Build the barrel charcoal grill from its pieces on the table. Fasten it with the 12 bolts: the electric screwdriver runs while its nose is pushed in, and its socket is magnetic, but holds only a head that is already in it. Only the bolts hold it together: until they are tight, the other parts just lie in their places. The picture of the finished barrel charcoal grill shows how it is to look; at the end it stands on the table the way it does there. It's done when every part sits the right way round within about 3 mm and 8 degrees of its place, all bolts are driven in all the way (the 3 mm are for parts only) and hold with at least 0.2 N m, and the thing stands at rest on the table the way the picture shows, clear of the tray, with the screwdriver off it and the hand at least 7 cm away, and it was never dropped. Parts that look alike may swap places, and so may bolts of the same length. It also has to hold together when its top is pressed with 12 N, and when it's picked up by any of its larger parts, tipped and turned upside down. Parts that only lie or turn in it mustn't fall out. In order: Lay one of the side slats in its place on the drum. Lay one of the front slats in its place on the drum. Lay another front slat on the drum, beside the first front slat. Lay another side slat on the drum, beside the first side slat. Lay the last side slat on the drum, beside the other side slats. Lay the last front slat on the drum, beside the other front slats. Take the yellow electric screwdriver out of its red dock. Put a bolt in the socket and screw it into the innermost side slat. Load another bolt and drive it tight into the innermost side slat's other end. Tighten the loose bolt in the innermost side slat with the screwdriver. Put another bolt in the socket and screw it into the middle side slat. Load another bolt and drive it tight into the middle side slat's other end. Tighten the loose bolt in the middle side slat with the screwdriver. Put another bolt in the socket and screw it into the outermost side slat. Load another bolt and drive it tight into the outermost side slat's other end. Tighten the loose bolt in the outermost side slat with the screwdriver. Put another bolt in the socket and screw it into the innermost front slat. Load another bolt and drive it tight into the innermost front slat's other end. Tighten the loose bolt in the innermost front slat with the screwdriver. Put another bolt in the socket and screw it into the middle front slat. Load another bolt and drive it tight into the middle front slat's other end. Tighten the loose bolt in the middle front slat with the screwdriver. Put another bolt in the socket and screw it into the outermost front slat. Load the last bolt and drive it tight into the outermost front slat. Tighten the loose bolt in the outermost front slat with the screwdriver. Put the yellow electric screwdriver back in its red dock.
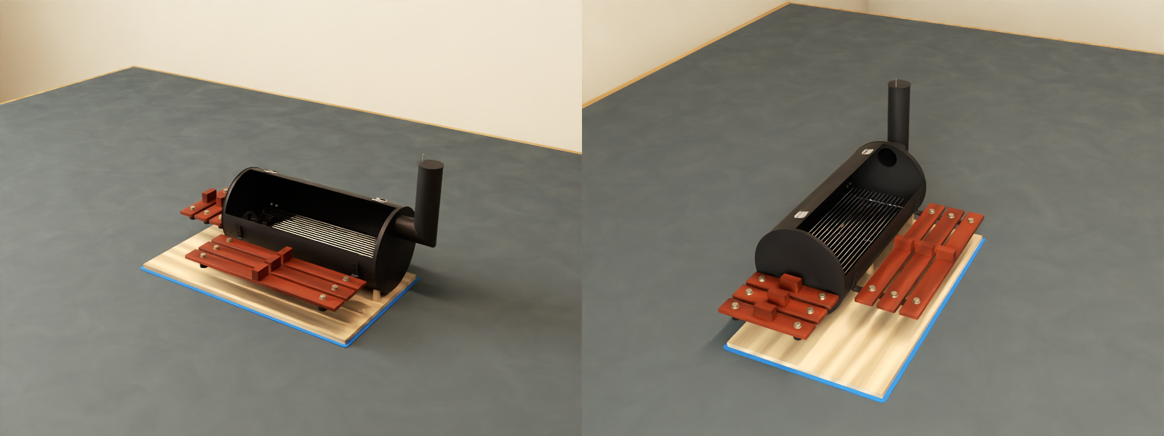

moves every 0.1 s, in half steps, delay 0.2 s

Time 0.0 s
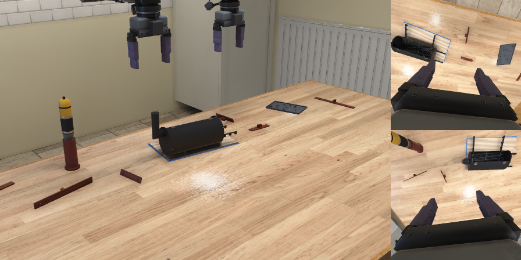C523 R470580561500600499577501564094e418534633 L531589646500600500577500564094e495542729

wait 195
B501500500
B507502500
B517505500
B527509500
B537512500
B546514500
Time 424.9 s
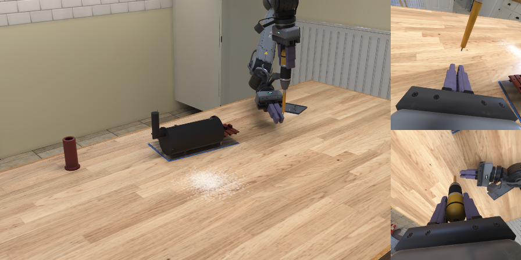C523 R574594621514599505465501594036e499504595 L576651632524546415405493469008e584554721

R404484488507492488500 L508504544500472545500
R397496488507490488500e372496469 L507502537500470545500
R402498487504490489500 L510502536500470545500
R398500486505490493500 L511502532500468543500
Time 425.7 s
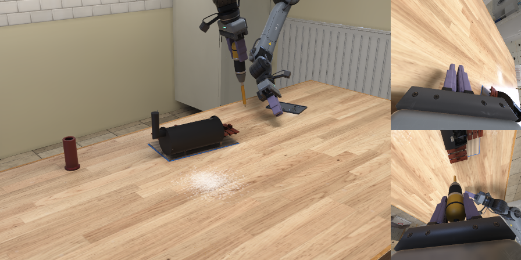C523 R531590615527595514452501588036e446500585 L578652650524562425452441435008e596552740

R399498484499490504500 L510500530500462539500
R396500485498490506500 L510500530500462539500
R394502484495490507500 L509500532500462539500e507490531
R394504484494490510500 L510498530501460537500
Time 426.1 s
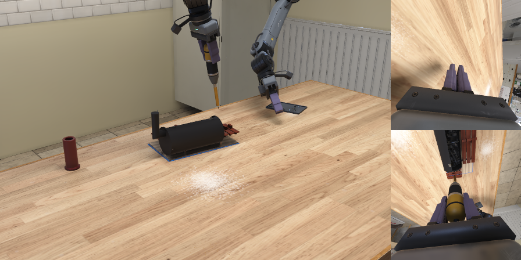C523 R508590611525596515445501584036e426494589 L580652657524569432492432427008e598551748

R395508482493490512500 L508498529501460535500
R395516482491490512500 L507500531501460535500
R405526484491492512500 L507498531500458532500
R425542488494494510500 L510498530500456532500
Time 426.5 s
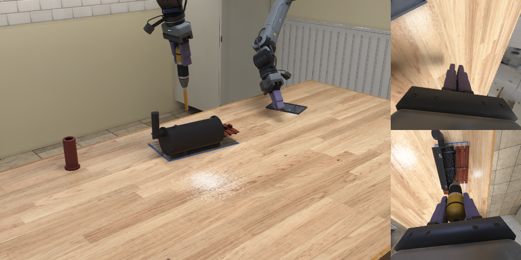C523 R485593607516598511439501579036e411489597 L582651664524576440533435431008e599549756

R450548491495496507500 L509498532500456532500
R478542496 L509498532501456530500
R493528497 L508498533500454528500
R499516497 L507498531500454528500
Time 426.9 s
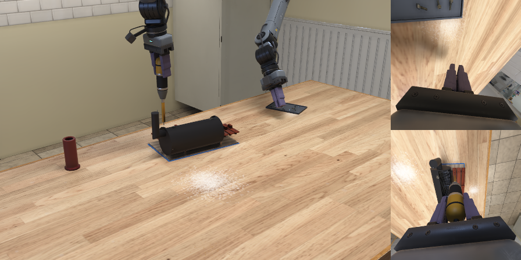C523 R473603605510599508436501577036e407489599 L584651671524582448568448449008e598548763

R498508499 L507498531501454526500e494496526
L507496531501452526500
L507496531501452524500
L507496533501452524500
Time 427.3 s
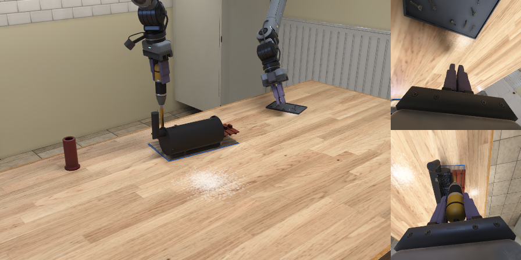C523 R473605605510599508436501577036e408491599 L587650678524587456591464478008e596547770

L508496533500450522500
L510498536501450520500
L506498535501450520500
L508498535502448518500
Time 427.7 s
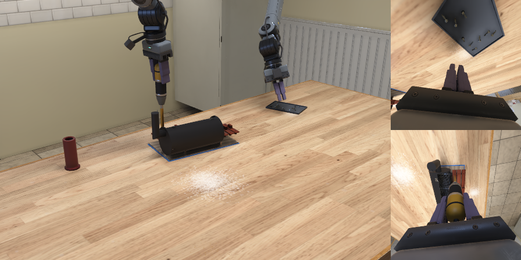C523 R473605605510599508436501577036e408491599 L589649686523591467597483519008e592546777

L508498535502448518500e480498524
L507498537500448515500
L509498538501448513500
L506502539501448513500
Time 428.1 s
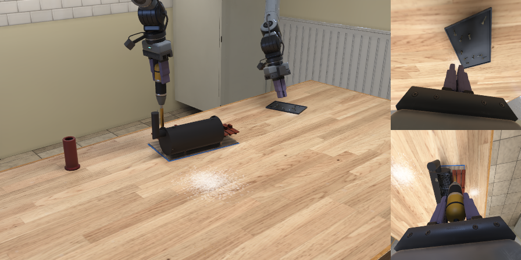C523 R473605605510599508436501577036e408491599 L591649695523594477583494556008e587546782

L507510542500450511500
L510528545501456509500
L509538538500468506500
L505536519501484503500
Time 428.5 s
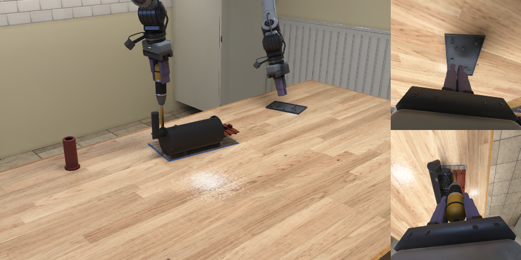C523 R473605605510599508436501577036e408491599 L593653705522596485558500581008e579547787

L500530504
L501520498
L500510500
hold
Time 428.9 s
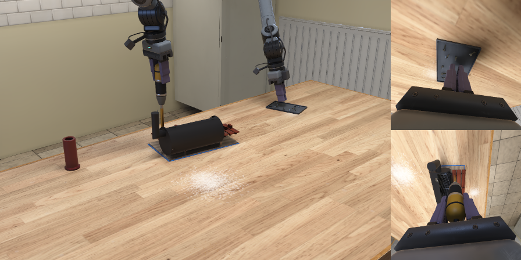C523 R473605605510599508436501577036e408491599 L593658706522597486555500584008e576549785

L501500498
hold
hold
hold
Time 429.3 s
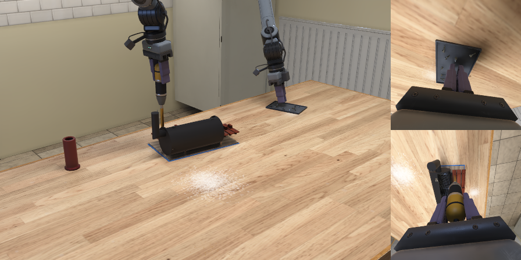C523 R473605605510599508436501577036e408491599 L593659706522597486555500584008e576549785

hold
hold
hold
hold
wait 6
